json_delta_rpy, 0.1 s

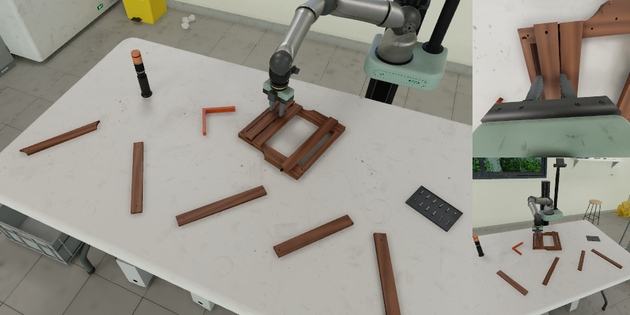R 592 -345 806, -1 -1 -100, 29 96 -1, 35. Base. Camera 1635 -3 1849, -57 -29 -77, -42 91 -3

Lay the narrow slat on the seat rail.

{"arm": {"grip": 0.20}}
